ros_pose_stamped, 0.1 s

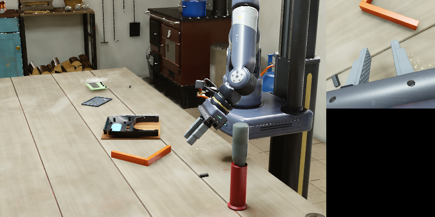R 400 302 70, 66 -15 -74, -22 -98 0, 34. Base. Camera 966 1583 604, -34 -89 -30, -94 35 -1
pose: {position: {x: 0.3998, y: 0.3017, z: 0.0704}, orientation: {x: 0.926, y: -0.103, z: 0.360, w: 0.042}}
gripper: {position: 0.0336}
base: {forward: 0.0000, left: 0.0000, turn_left: 0.000}

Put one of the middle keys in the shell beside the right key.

pose: {position: {x: 0.3883, y: 0.3519, z: 0.0608}, orientation: {x: 0.908, y: -0.058, z: 0.414, w: 0.026}}
